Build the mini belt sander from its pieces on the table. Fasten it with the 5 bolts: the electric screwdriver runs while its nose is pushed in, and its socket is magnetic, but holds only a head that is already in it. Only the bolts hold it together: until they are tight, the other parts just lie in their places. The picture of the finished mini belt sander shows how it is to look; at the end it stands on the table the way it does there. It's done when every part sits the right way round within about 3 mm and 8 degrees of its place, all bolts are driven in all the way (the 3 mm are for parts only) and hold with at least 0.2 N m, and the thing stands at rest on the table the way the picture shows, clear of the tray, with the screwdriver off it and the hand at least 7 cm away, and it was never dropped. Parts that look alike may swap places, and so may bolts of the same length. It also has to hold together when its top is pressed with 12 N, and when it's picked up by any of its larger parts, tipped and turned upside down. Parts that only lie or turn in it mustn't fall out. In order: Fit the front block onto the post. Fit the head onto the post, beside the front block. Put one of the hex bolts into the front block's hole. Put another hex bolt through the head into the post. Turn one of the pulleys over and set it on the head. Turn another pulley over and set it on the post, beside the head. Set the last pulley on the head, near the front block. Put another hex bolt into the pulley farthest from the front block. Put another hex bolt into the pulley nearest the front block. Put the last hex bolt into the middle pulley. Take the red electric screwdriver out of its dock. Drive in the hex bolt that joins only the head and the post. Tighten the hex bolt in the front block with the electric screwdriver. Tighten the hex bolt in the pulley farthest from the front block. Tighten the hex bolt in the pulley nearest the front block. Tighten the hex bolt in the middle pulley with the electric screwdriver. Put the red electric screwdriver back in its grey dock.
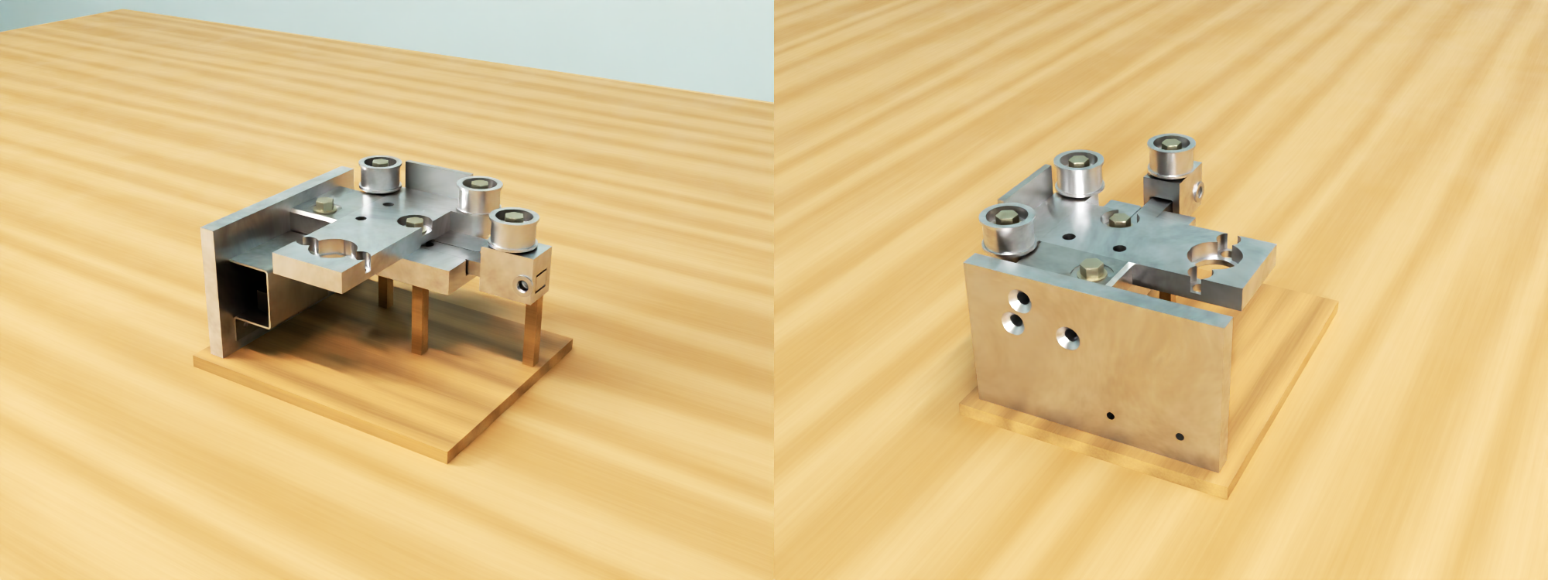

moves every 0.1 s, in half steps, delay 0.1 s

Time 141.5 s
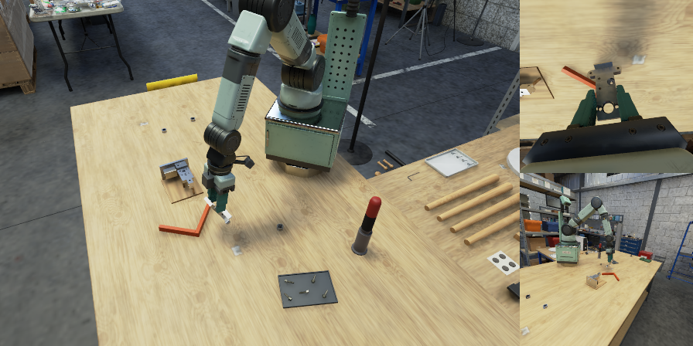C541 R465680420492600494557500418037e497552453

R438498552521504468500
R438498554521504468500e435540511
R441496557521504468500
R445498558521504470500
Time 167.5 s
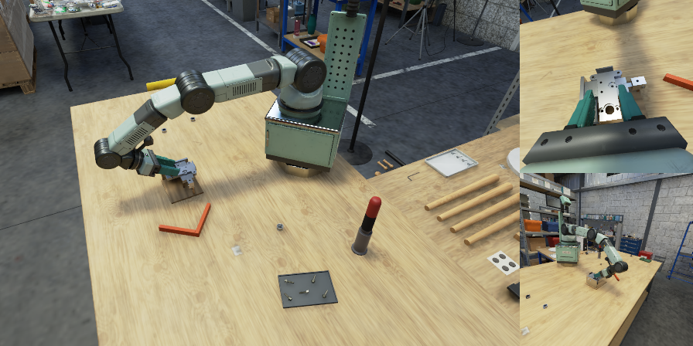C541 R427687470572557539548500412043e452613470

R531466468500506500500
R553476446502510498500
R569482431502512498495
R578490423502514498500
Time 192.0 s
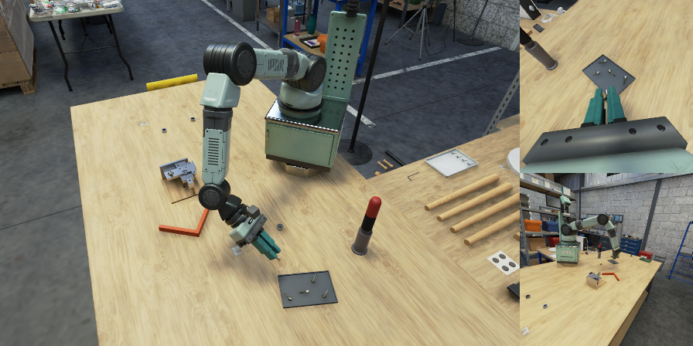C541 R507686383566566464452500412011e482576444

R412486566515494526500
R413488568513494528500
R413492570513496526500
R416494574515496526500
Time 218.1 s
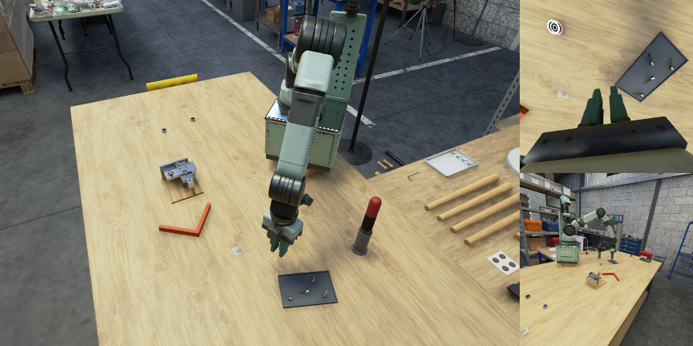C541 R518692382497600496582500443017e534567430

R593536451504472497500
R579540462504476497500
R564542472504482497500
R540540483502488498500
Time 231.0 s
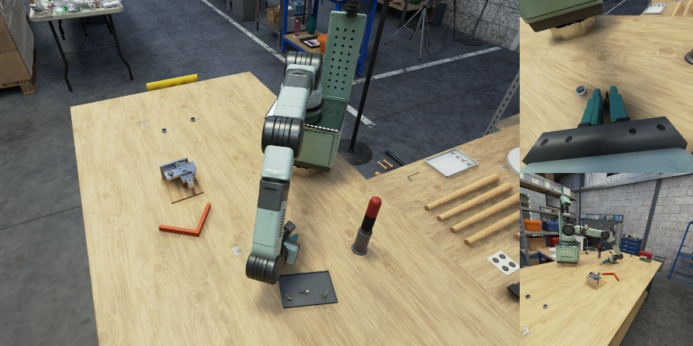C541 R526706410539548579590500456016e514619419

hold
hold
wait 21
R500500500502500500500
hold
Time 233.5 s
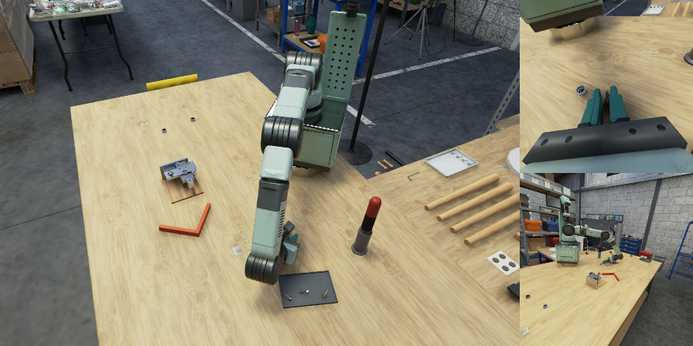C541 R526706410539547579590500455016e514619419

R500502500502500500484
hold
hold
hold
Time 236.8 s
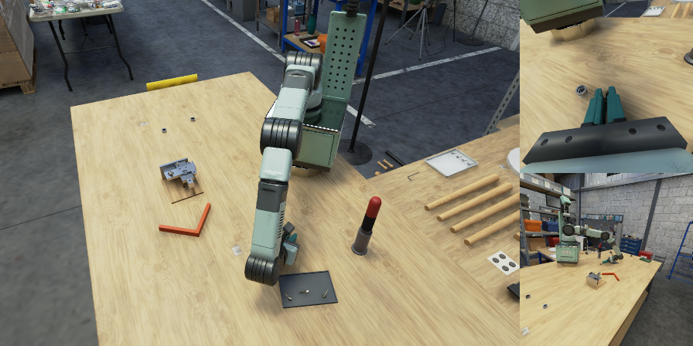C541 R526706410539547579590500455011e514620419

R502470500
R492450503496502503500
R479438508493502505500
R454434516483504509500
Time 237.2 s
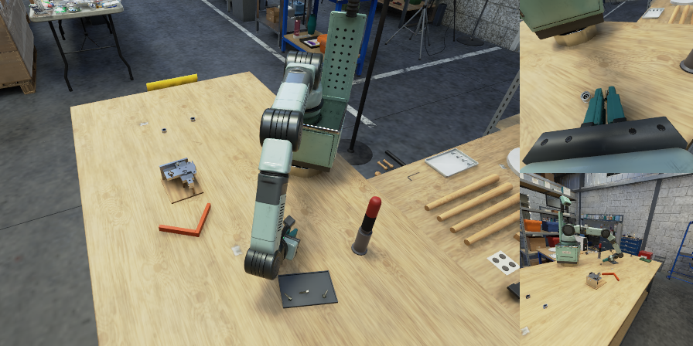C541 R524697411539549578589500455011e513608420

R431440524476508512500
R410448532468510516500
R405460537467510518500
R404472541467510520500
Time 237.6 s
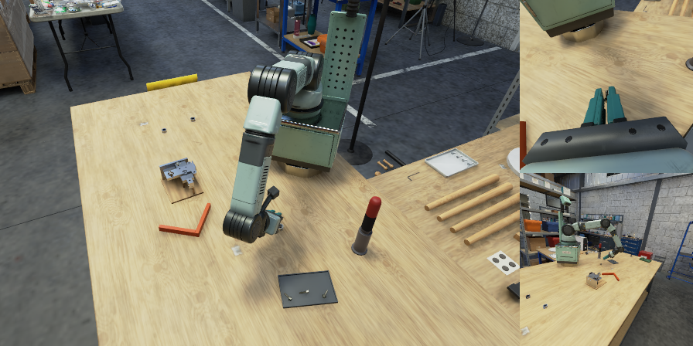C541 R508686417538568563586500449011e505583428

R404482545467510522500
R403488548467510522500
R405492549467510522500
R406496553467512522500
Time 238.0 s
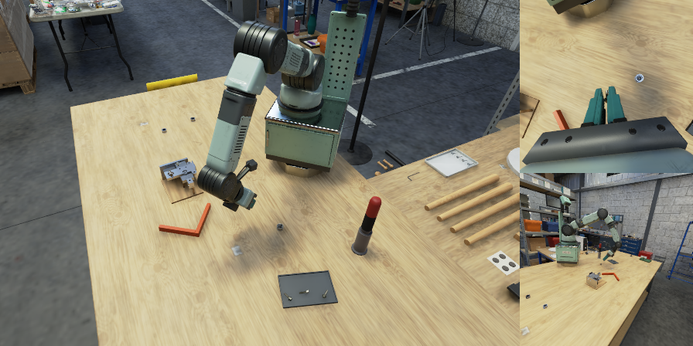C541 R488684427529586542582500443011e498566440

R412500556470510524500
R413500560470510524500
R413502562470510524500
R412504564470510526500
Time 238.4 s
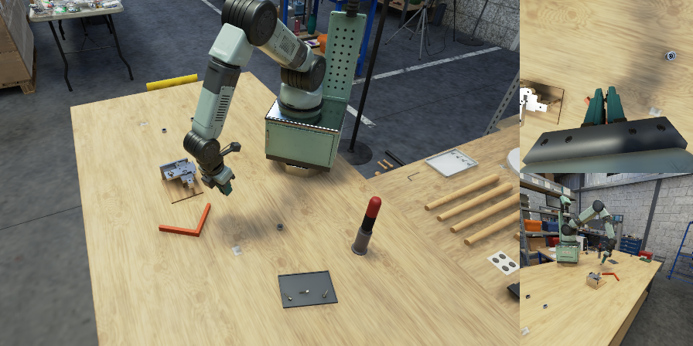C541 R470684440517597520577500436011e491556453

R414504566470510528500
R416504568472512527500
R419506569472512525500
R423506572472510525500
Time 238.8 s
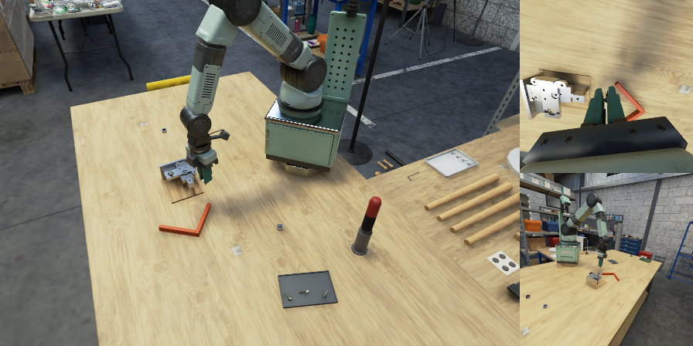C541 R452685455498600499572500430011e481551470

R428506574474510527500
R437508566476508525500
R445512556479508522500
R462516539486506515500
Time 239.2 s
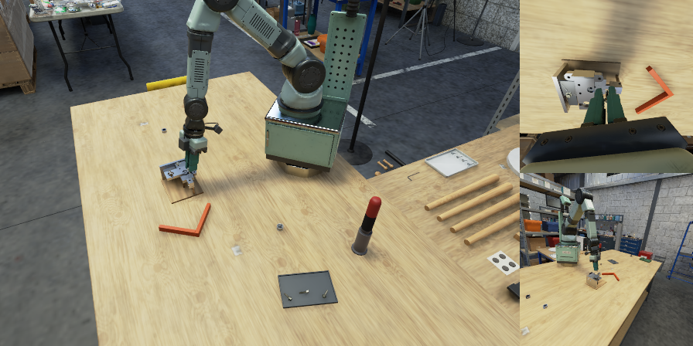C541 R439687468480596483567500426011e469552495

R476516527492504510500
R488510514495502505500
hold
hold
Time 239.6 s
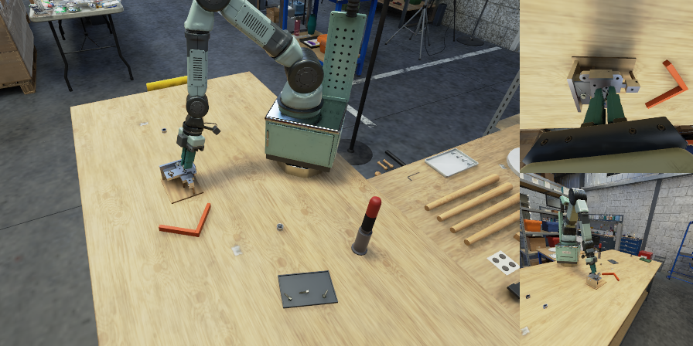C541 R435689472475595479566500425011e466555502

hold
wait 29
R500502500
R500504500
R500506502
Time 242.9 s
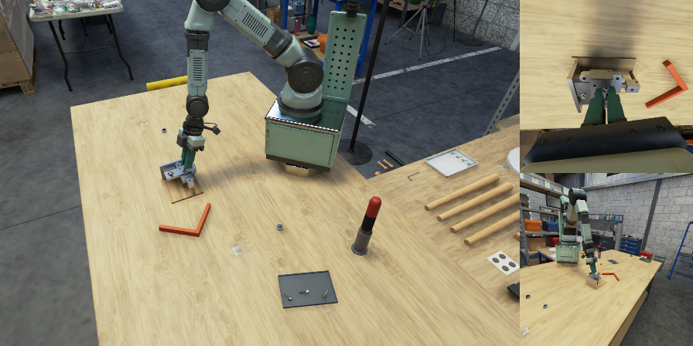C541 R436689472475595479566500425011e465555502

R500506502
R500506500
R500506500
R500506500
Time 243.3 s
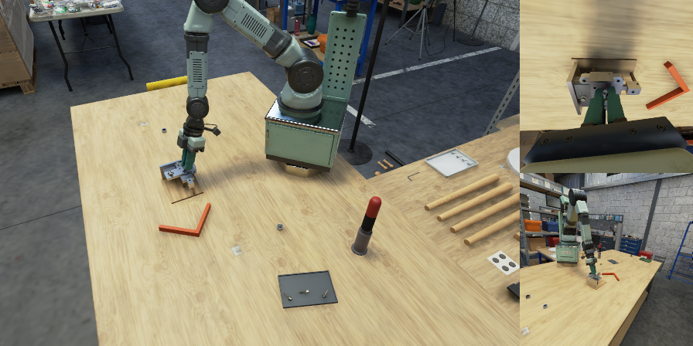C541 R436690472475595479566500425011e464556502

R500506500
R500506500
hold
hold
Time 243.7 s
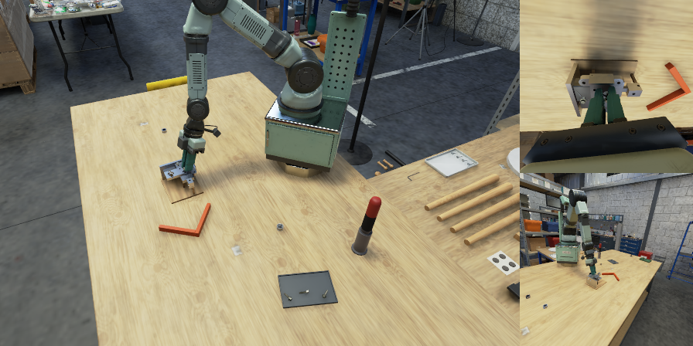C541 R436692472475595479566500425011e464557502

hold
hold
Re504498487
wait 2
R500500500
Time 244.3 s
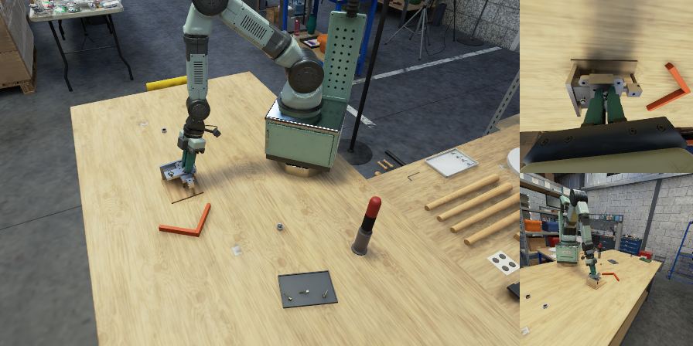C541 R436692472475595479566500425011e464557500

R500500500500500500514
R500500500500500500506
hold
hold
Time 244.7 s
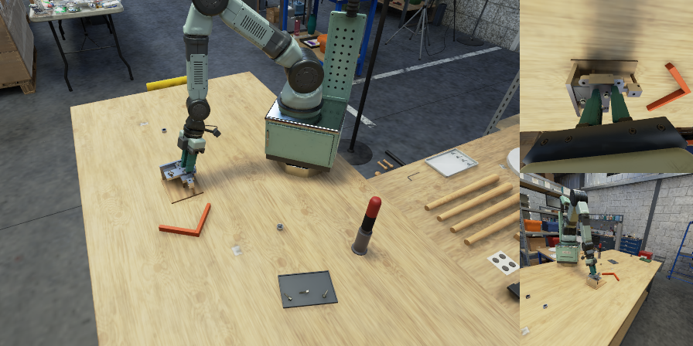C541 R436692472475595479566500425025e464557500

hold
hold
hold
hold
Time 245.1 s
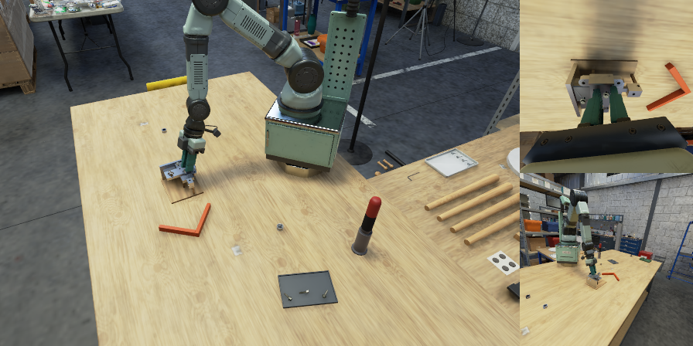C541 R436692472475595479566500425017e464557500

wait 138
R500490498
R498480498
R488470512500498502500
R473468533498496502500
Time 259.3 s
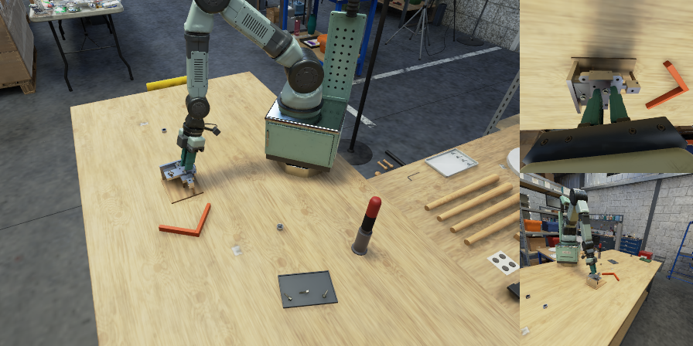C541 R435688473475594479566501425017e466554501

R456472559498494502500
R444480575496492503504
R442490583496492503500
R444496585496492503500
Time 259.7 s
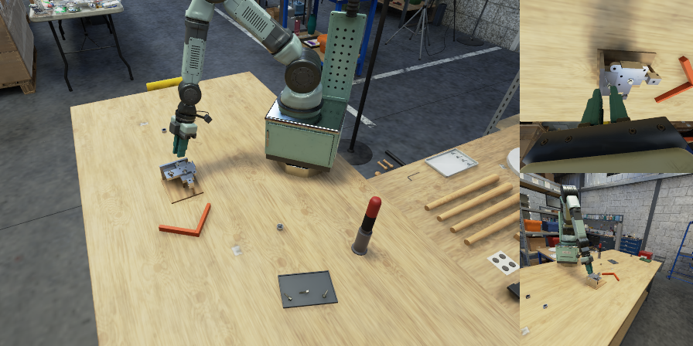C541 R425684487475594476570500428017e467554521

R444498587496490503500
R447500591497490505504
R451502592497492505500
R453506592496492503504
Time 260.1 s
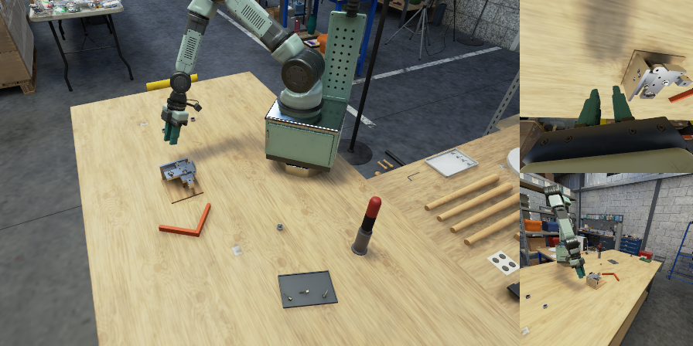C541 R414684506474592472574501433025e469561543

R455508591496492503500
R457510593496492503500
R460514594494492503500
R460518594496492503500
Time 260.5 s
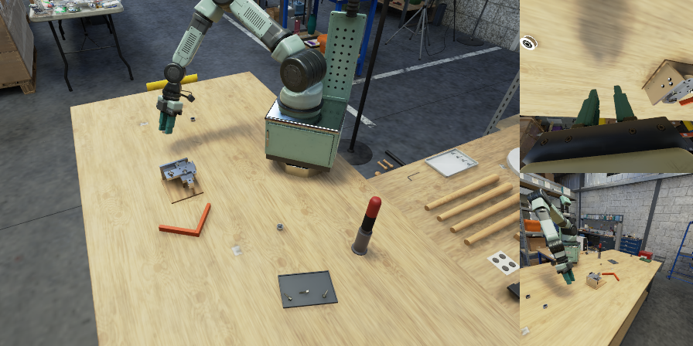C541 R405686525474591468578500438029e473573562

R460524596496494503500
R462530594497494505500
R469536587497494505500
R473542578496494503500
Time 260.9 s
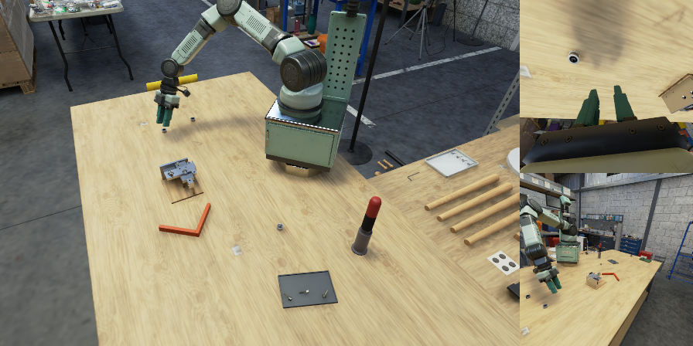C541 R398692545474590464581500442029e476589574

R479546563498494500500
R484548548
R491540528500498502500
R496530513
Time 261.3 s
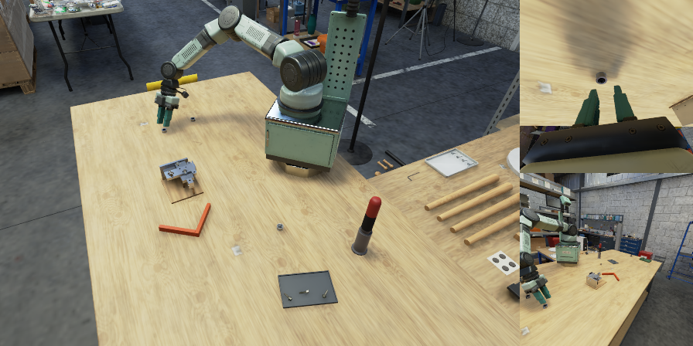C541 R395701556475589462583500445029e476602577

R499518504
hold
hold
hold
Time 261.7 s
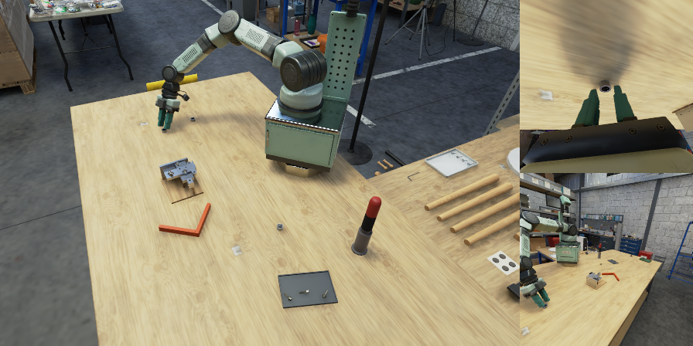C541 R394703556475589463583500445029e476604577

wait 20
R500500502
R500504502
R500510502
R500512502
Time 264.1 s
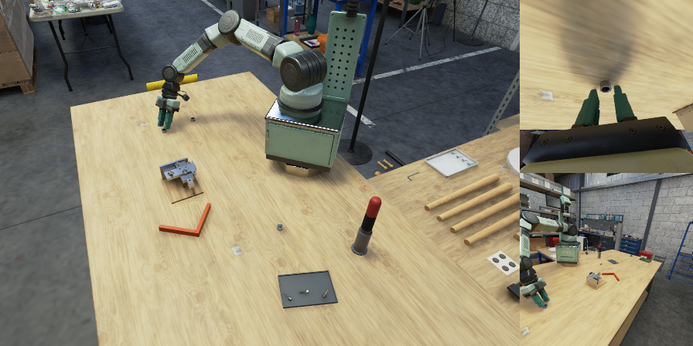C541 R394704556475589463583500445029e475604577

R500512502
R500512500
R500512500
R500510500
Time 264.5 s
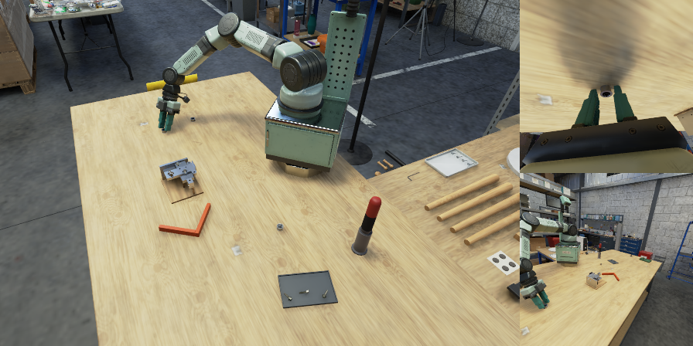C541 R394707557475589462583500445029e475606577

R500508500
R500504500498500500471
hold
hold
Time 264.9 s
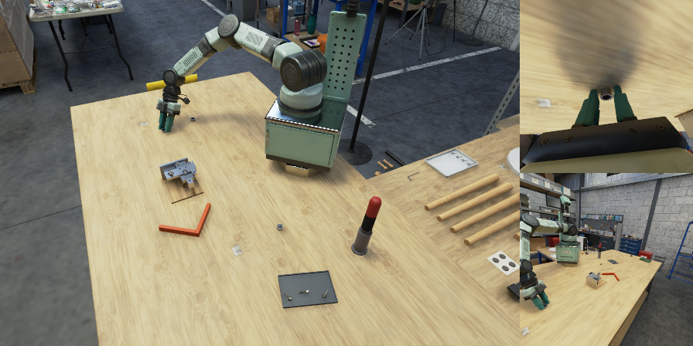C541 R395708557474589462583500445021e475608578

hold
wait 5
Re483482483
hold
hold
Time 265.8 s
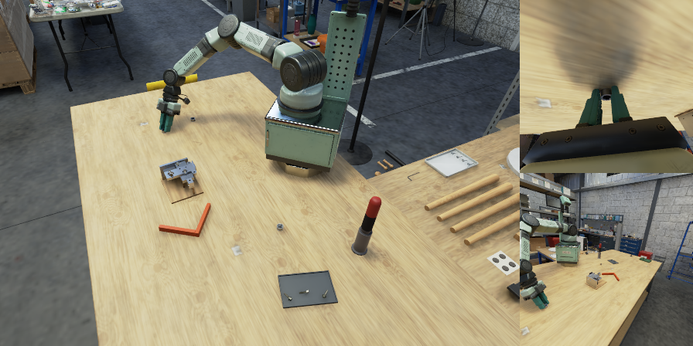C541 R394708556474589462583500445021e473605575

hold
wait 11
R500488500
R500476500502498500500
R500478500509496494500
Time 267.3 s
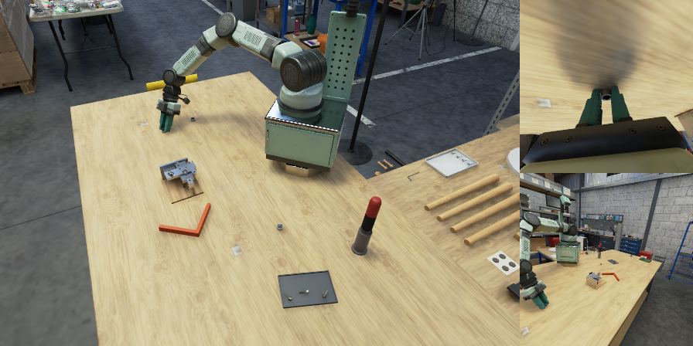C541 R395706557474589462583500445021e473603575

R500492500518494489500
R500500500525492483500
R498502500531490480500
R498502500535488480500
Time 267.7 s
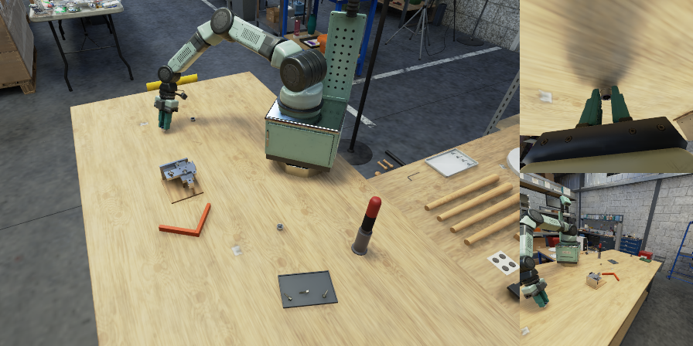C541 R395705557484595473586500449021e466597566

R500504500535488482500
R500502500536488484500
R500502498536488484500
R498498498536490484500
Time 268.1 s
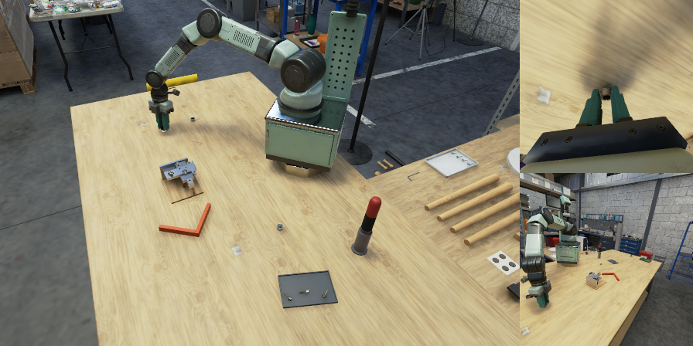C541 R394705557499600497590500457021e456594550

R500496500536490486500
R502496502536488486500
R500496500536488486500
R500498500536488486500
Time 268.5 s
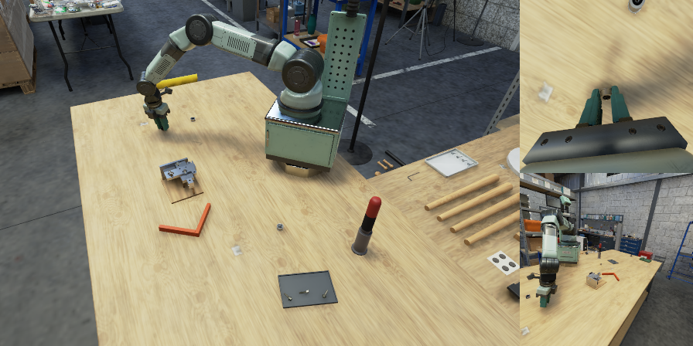C541 R394704557509597523593500464021e450594535

R500498498538488487500
R500498498539488489500e483524436
R500498498539488489500
R500498500537490489500
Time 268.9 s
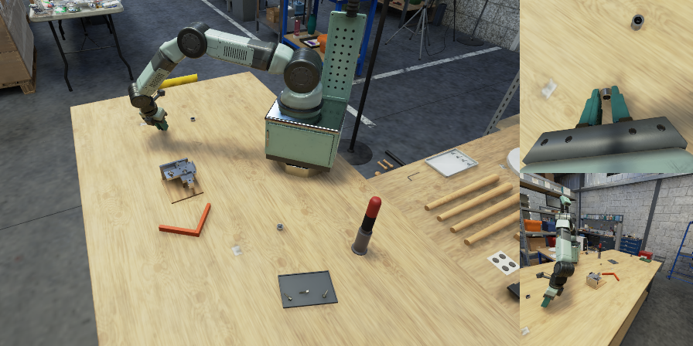C541 R394704556514586548596500472021e446599522

R500498498539490491500
R500498502539488491500
R502500500537488491500
R500500500537490493500
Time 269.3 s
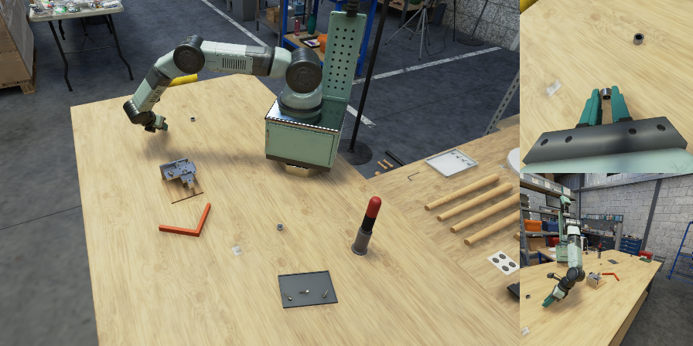C541 R394703556515569571598500480021e444607509

R500502498535490494500
R500502500530490495500
R500504500522492498500
R500510500512496500500
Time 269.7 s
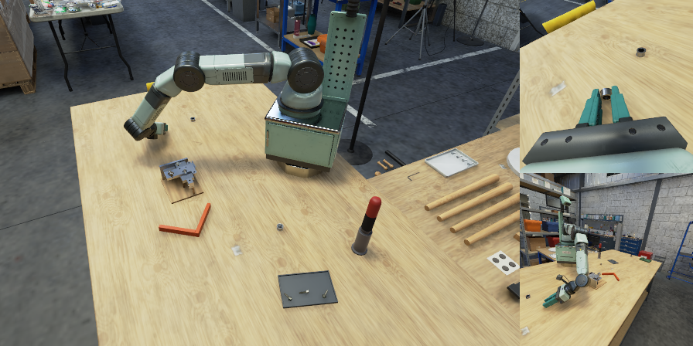C541 R394704556512550586599500487021e444617500

R500514500506498499500
R502512500
R500508498500500500515
R500506500500500500508
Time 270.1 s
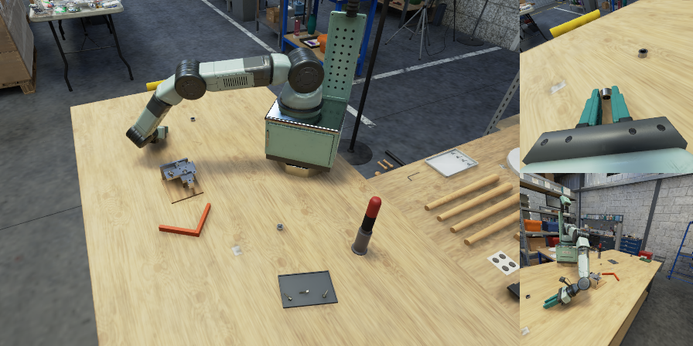C541 R394706556511546588599500488021e444620500

hold
hold
R500500500
hold
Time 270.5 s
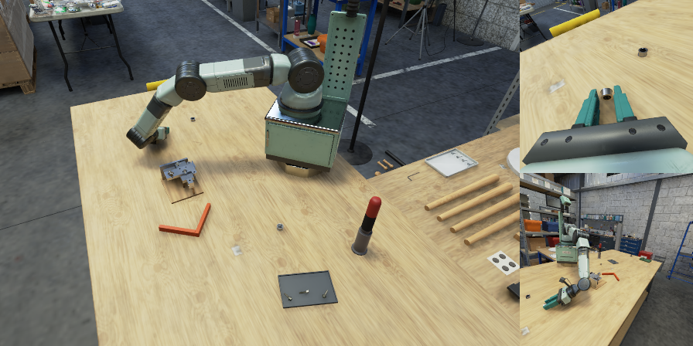C541 R394706556511546588599500488029e444620500

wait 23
R500500500494500501500
R500500500486500502500
R500500500476500502500
R500500500470500503500
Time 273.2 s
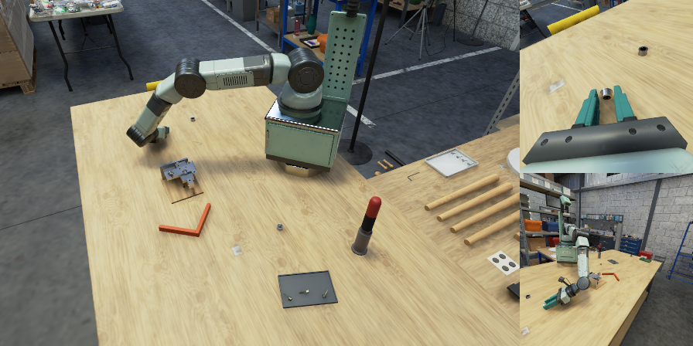C541 R394707556510552585599500488029e444615502

R500500502464502504500
R500502500462500505500
R500500502460500505500
R500502500460500503500
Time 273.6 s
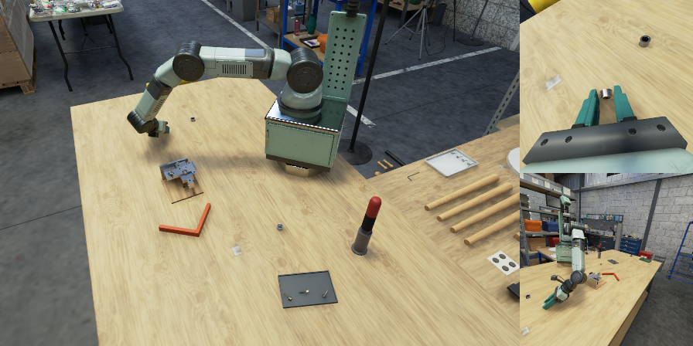C541 R394707556508572569599500488029e444603512

R500502500460500503500
R500504500460500505500
R500504500460500505500
R500502500460500505500
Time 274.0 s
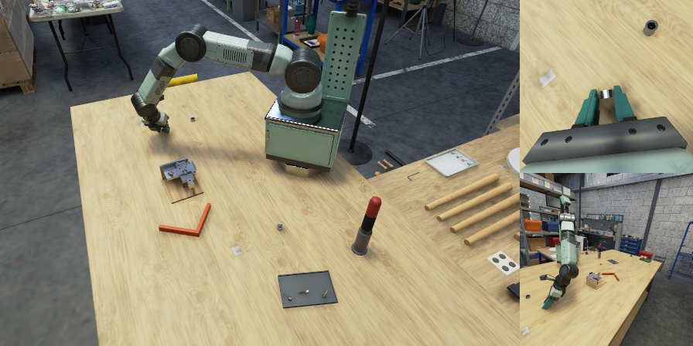C541 R394707556505589546599500488029e447595527

R500504500462500505500
R500504502460502505500
R500506500460500503500
R500504502460500503500
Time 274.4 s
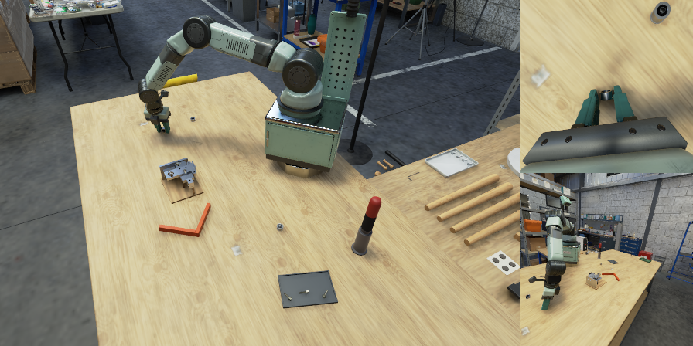C541 R394708556502598520599500487029e453595543

R500502502460500505500
R500500502460500505500
R500500500460500505500
R500498500460500505500
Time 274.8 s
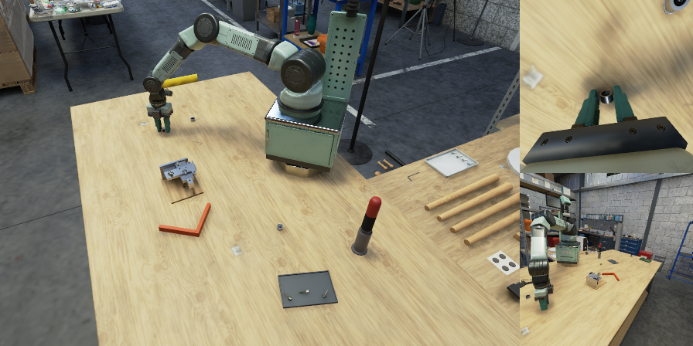C541 R394708557499600492599500488029e459600558

R500496500460500505500
R500496500460500505500
R500498500462500505500
R500498502464500504500
